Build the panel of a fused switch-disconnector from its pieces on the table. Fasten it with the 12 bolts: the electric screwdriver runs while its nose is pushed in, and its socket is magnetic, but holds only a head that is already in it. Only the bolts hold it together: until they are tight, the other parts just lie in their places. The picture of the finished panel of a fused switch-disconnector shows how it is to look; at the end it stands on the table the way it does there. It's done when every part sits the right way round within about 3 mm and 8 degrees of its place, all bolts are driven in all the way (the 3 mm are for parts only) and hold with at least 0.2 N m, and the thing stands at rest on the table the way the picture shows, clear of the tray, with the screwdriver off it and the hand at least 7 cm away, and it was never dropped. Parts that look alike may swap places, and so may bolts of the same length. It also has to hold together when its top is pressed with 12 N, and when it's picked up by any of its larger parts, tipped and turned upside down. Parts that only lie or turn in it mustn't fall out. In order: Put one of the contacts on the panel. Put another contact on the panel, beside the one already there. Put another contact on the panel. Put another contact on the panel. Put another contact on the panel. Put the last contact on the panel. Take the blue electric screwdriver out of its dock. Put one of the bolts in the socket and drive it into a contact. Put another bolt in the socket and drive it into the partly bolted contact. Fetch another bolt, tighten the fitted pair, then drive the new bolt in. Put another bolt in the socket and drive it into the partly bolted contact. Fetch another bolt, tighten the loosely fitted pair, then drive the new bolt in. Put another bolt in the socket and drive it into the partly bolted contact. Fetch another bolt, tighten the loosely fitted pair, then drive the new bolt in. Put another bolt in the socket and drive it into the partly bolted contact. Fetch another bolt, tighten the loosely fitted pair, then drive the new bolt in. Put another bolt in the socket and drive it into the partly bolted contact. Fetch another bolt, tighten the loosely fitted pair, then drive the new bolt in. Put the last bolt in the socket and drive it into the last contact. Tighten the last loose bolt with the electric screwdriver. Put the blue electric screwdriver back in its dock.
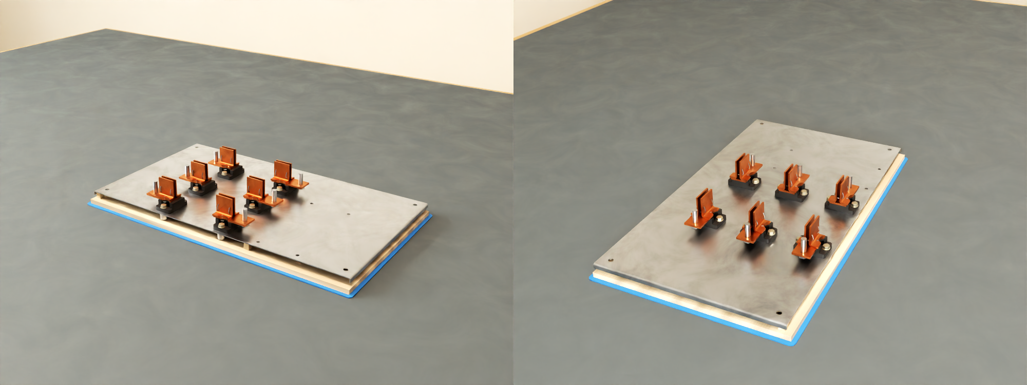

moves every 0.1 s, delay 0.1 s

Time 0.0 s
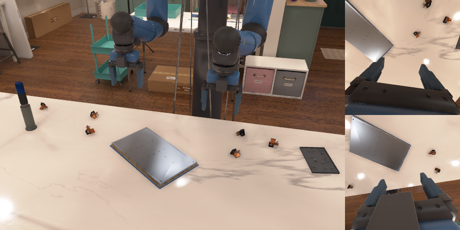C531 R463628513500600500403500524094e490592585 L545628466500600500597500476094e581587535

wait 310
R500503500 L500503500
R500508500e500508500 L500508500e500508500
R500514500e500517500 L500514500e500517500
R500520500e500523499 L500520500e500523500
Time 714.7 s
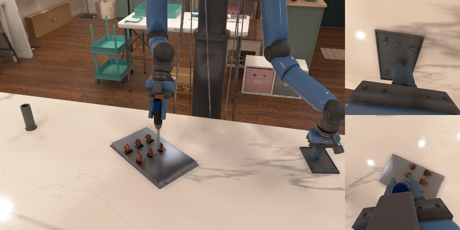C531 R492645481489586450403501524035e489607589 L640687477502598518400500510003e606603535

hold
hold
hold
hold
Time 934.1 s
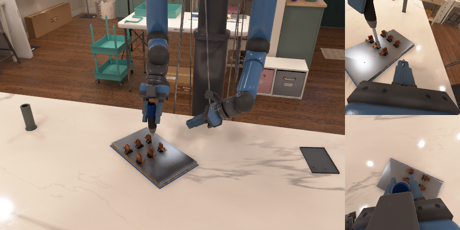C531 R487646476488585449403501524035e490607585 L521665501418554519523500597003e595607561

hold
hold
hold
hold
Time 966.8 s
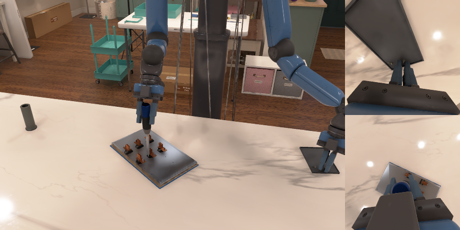C531 R482645472489585449403502524035e490607581 L641686459479594475576499435010e611602536

R500499499
R501499499
R501499499
hold
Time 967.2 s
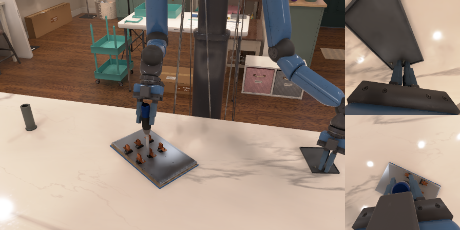C531 R482645472489585449403502524035e490607581 L641686459479594475576499435010e611602536

R500500501
hold
R500500501
R500500501
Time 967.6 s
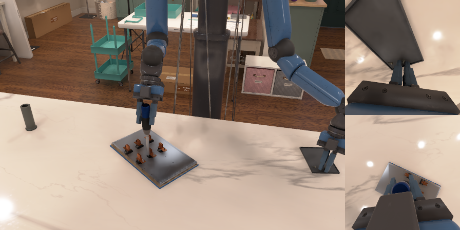C531 R482645472489585449403502524035e490607581 L641686459479594475576499435010e611602536

hold
hold
hold
hold
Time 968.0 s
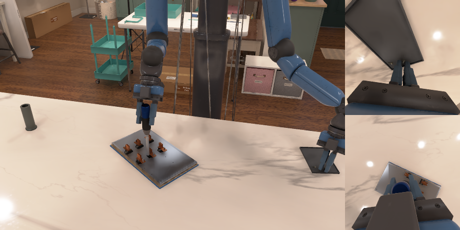C531 R482645472489585449403502524035e490607581 L641686459479594475576499435010e611602536

hold
hold
hold
hold
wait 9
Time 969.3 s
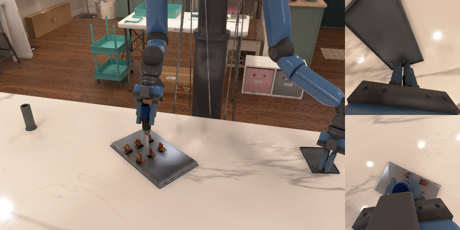C531 R482645472489585449403502524035e490607581 L641686459479594475576499435010e611602536

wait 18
R501499500 L500501501500500500497
hold
R501500500
L500501501501500500509
hold
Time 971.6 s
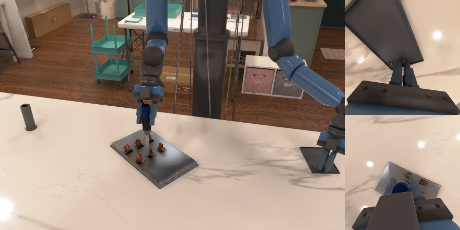C531 R483646472489585449403501524035e490607581 L641686459479594475576499435004e611602536

R499499501 L500501500500500500497
hold
R500500500 L500501500500500500497
R501500498
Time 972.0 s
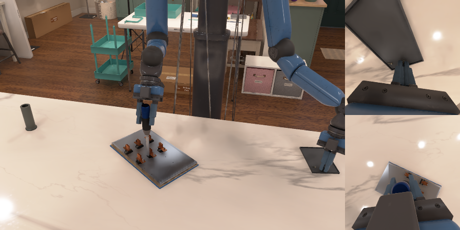C531 R482646472489585449403502524035e490607581 L641686459479595475576499435005e611602536

hold
R501500498
R501500500
L499501500500500500509
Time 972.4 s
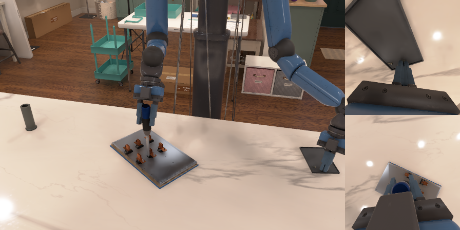C531 R483646472489586450403501524035e490607580 L641686459479595475576499435002e611602536

R501500502
hold
R500500500 L500501500500500501509
R499500499
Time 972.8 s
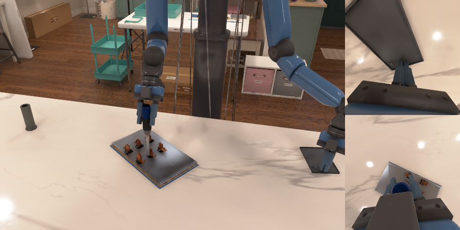C531 R483646472488585449403501524035e490607581 L641686459479595475576499435003e611602536

R498500498 L500501500500500500500
hold
R500501500
hold
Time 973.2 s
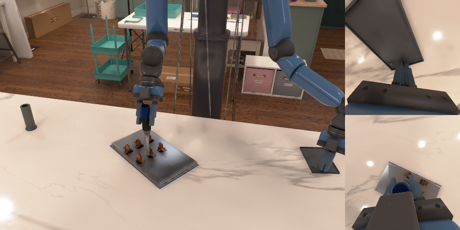C531 R482646472489586450403502524035e490607580 L641686459479595475576500435003e611602536

hold
hold
hold
hold
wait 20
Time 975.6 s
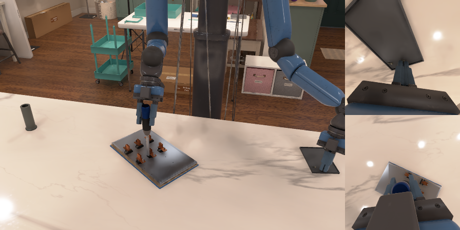C531 R482646472489585449403502524035e490607581 L641686459479594475576500435003e611602536

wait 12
L500498500
R501503500 L500490501
R501504501 L497481501501499500500
R500506501 L489478505504495501500
R500507501 L478479509508491503500
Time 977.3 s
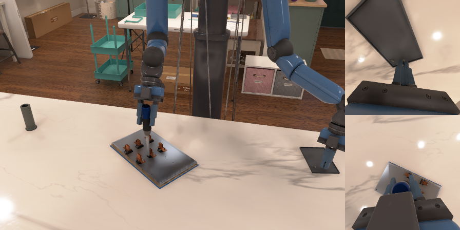C531 R483646472488585449403501524035e490607581 L640682460479595475576500436003e610603538

R499508501 L463487513513485505500
R499508501 L452493516517481506500
L448497517519479506500
L447497518519479507500
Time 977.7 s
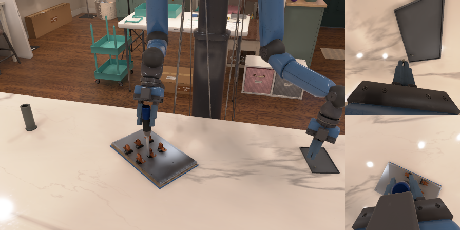C531 R483647472489585449403501524035e490607581 L626675465477597488588515454003e603605542

L447497518519479507500
L447496519519479507500
L447495519519479507500
L448495519519479507500
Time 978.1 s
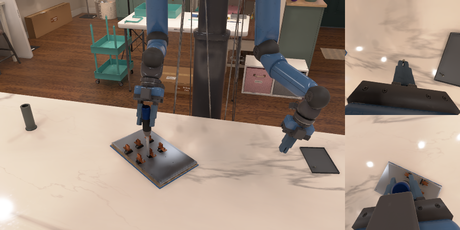C531 R483647472489585449403502524035e490607581 L603674474469595506595531491003e599606545

L448495518519479507500
L447494518519479507500
L446495519519479507500
L446496519519479507500
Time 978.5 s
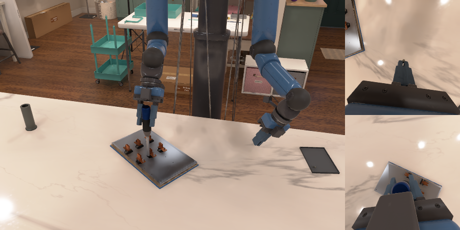C531 R483647472489585449403502524035e490607582 L583672481458589519589537525003e596606548

L447496518519478507500
L447494517519478507500
L445494517519479507500
L445493515518479507500
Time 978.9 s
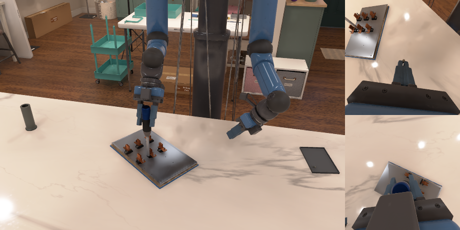C531 R483647472489585449403502524035e490607582 L557670491441576527569530566003e594607552

L446493514518478507500
L449493514518479507500
L456494512517481506500
L464494509514484505500
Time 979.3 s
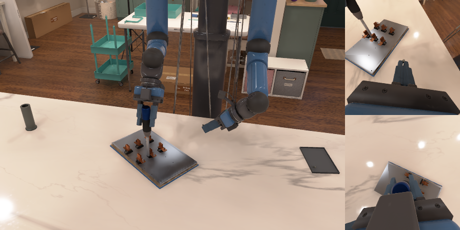C531 R483647472489585449403502524035e490607582 L534667498426562525542514590003e594607557

L473496506510488504500
L482498505506492503500
L491499502503496502500
hold
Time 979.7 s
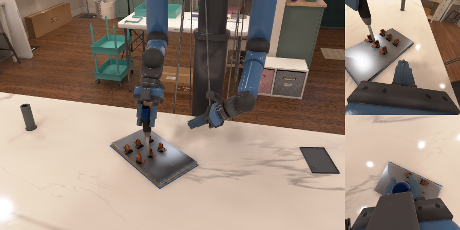C531 R483647472489585449403502524035e490607582 L523665501419555521526501597003e595607560

hold
hold
hold
R500505501
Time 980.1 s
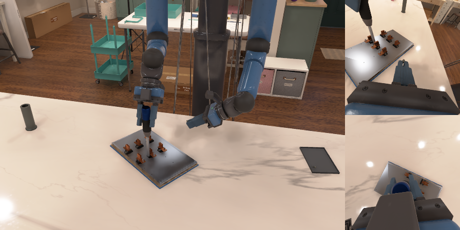C531 R483648472489585449403502524035e490607582 L521665501418553520524500597003e595607560

hold
hold
hold
hold
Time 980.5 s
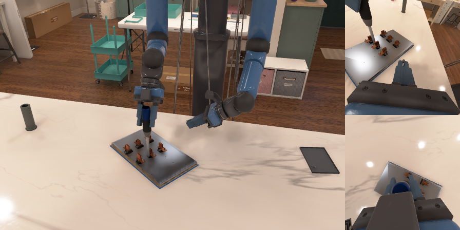C531 R483648472489585449403502524035e490607582 L521665501418553520524500597003e595607560

hold
hold
hold
hold
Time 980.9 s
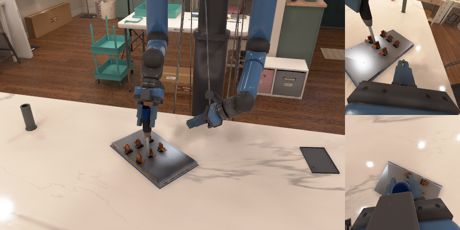C531 R483648472489585448403501523035e490607582 L521665501418553520524500597003e595607560

hold
hold
hold
R500504500
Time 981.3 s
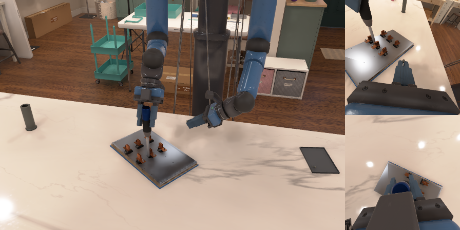C531 R483648472489585448403502524035e490607582 L521665501418553520524500597003e595607560

R500502500
R500500500
R500499500
R500499499
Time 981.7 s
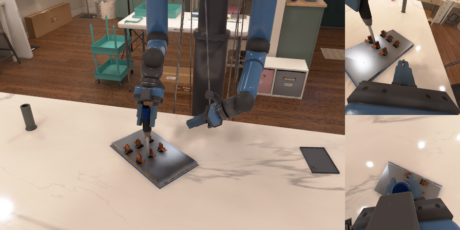C531 R483647472489585449403501524035e490607581 L521665501418553520524500597003e595607560

hold
hold
hold
hold
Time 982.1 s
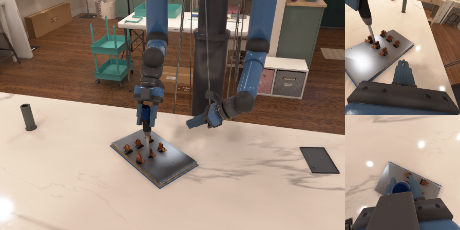C531 R483647472489585449403501524035e490607581 L521665501418554520524500597003e595607560

hold
hold
hold
hold
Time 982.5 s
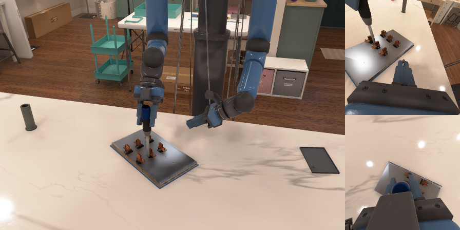C531 R483647472489585449403501524035e490607581 L521665501418554520524500597003e595607560

hold
hold
hold
hold
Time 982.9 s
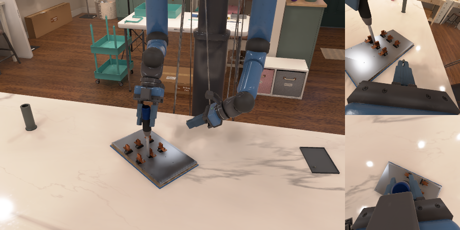C531 R483647472489585449403501524035e490607581 L521665501418554520524500597003e595607560

hold
hold
hold
hold
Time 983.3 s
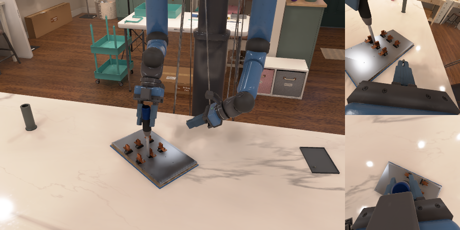C531 R483647472489585449403501524035e490607581 L521665501418553520524500597003e595607560

hold
hold
hold
hold
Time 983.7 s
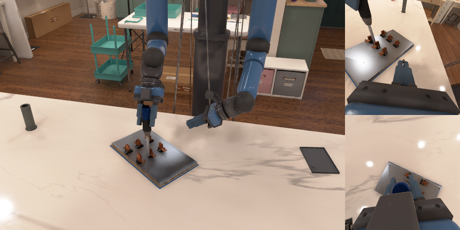C531 R483647472489585449403501524035e490607581 L521665501418554520524500597003e595607560

hold
hold
hold
hold
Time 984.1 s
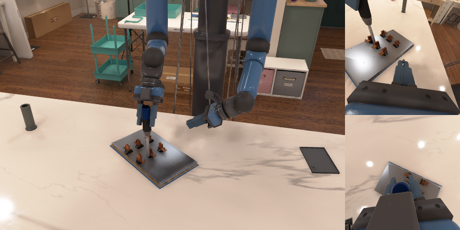C531 R483647472489585449403501524035e490607581 L521665501418554520524500597003e595607560

R500499500
R500497500
R500495500
R500493500
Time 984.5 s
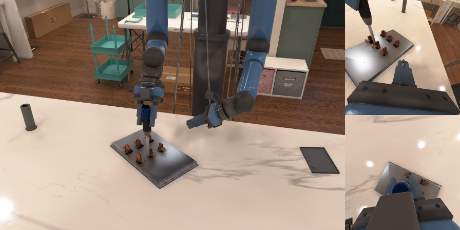C531 R483647472489585449403501524035e490607581 L521665501418554520524500597003e595607560

hold
hold
hold
hold
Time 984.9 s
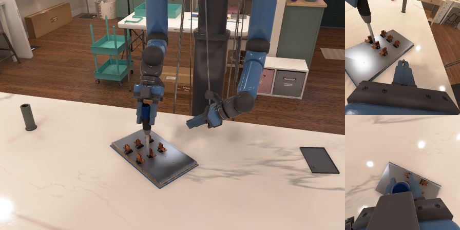C531 R483645472489585449403502524035e490607581 L521665501418553520524500597003e595607560

hold
hold
hold
hold
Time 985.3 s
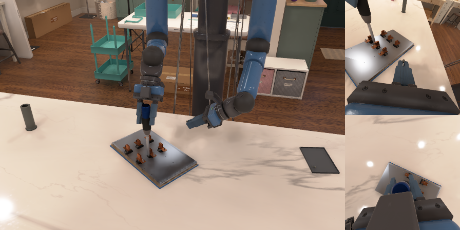C531 R483645472489585449403502524035e490607581 L521665501418554520524500597003e595607560

hold
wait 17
R500495501
R500487501
R502482502
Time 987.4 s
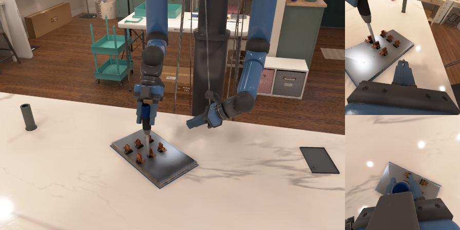C531 R483645472489585449403502524035e490607581 L521665501418554520524500597003e595607560

R507481505
R510487509
R510499510
R508509508
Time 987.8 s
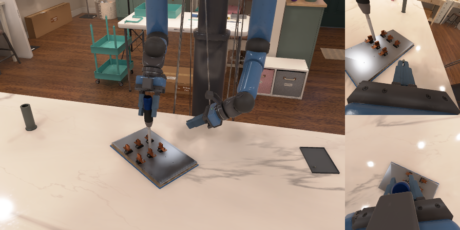C531 R485638474489585449403501524035e490607582 L521665501418553520524500597003e595607560

R505513504
R502511501
R501505500
hold
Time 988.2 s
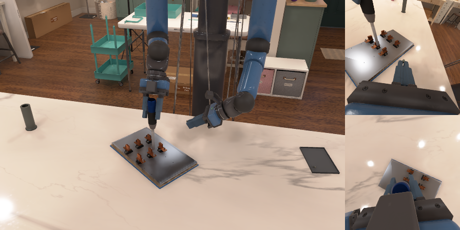C531 R487642476489585449403501524035e490607584 L521665501418554520524500597003e595607560

R500499501
R500499501
hold
hold
hold
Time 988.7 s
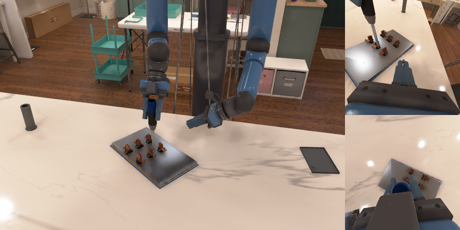C531 R487643476489585449403502524035e490607585 L521665501418554520524500597003e595607560

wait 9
R500501500
R500503500
R499504500
R499503500
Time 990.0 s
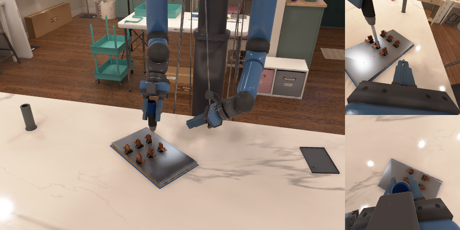C531 R487644476489585449403502524035e490607585 L521665501418554520524500597003e595607560

R500502501
R501501501
R501501501
R500501500
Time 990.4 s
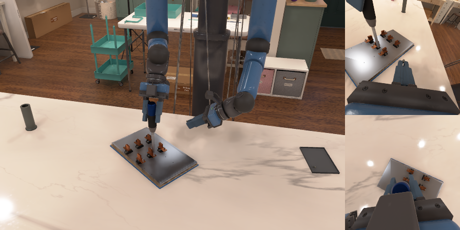C531 R487646476489585449403501524035e490607585 L521665501418554520524500597003e595607560

hold
R499499501
hold
R501499500
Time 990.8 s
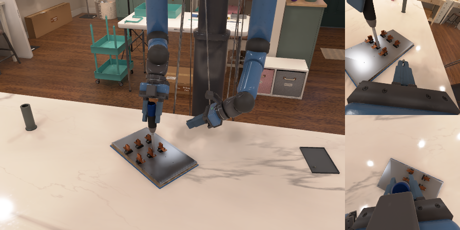C531 R487646476489585449403502524035e490607585 L521665501418553520524500597003e595607560

R502500499
hold
hold
R500499501
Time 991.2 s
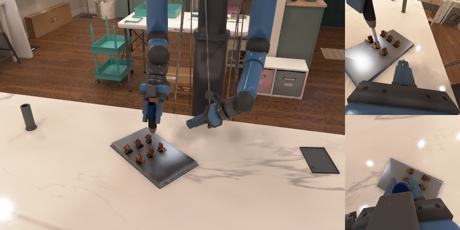C531 R487646476488585449403501524035e490607585 L521665501418554520524500597003e595607560

hold
R499498502
R499498501
R500498500
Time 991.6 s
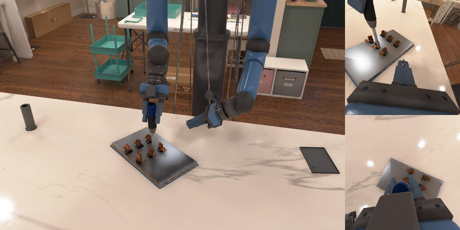C531 R487646476489585449403502524035e490607585 L521665501418554520524500597003e595607560

R501498499500500500500
hold
hold
hold
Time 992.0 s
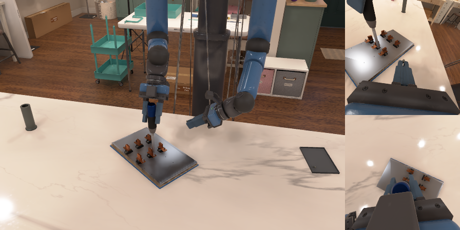C531 R487646476489586449403501524035e490607585 L521665501418554520524500597003e595607560

R500498501
hold
hold
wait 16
R501499501
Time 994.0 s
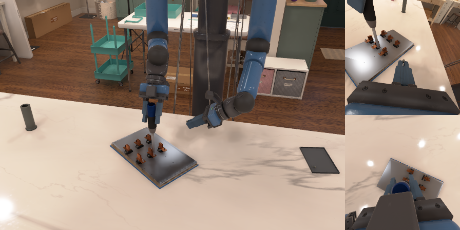C531 R487646476489585449403502524035e490607585 L521665501418554520524500597003e595607560

R501501501
R500503501
R500505501
R500507501
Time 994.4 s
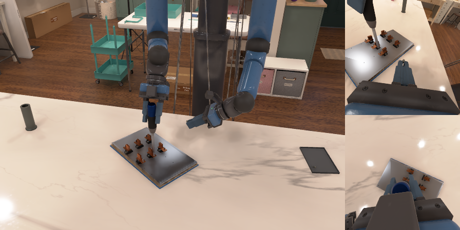C531 R487646476489585449403501524035e490607585 L521665501418554520524500597003e595607560

R500508501
hold
hold
hold
